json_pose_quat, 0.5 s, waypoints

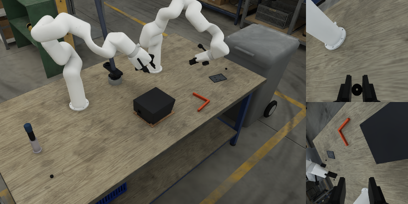R 391 -3 323, 20 58 -79, -38 -69 -61, 36. L 303 498 118, -75 -28 -61, 5 88 -46, 16. Camera 1377 -847 1172, -57 50 -65, 66 75 1
{"right": {"position": [0.391, -0.003, 0.323], "rotation": [0.325, -0.920, 0.217, -0.034], "gripper": 0.036}, "left": {"position": [0.303, 0.498, 0.118], "rotation": [0.392, -0.119, -0.888, 0.209], "gripper": 0.016}}

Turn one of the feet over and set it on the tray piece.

{"right": {"position": [0.409, 0.030, 0.289], "rotation": [0.352, -0.794, 0.474, 0.148], "gripper": 0.026}, "left": {"position": [0.340, 0.387, 0.160], "rotation": [0.386, -0.174, -0.830, 0.363], "gripper": 0.010}}
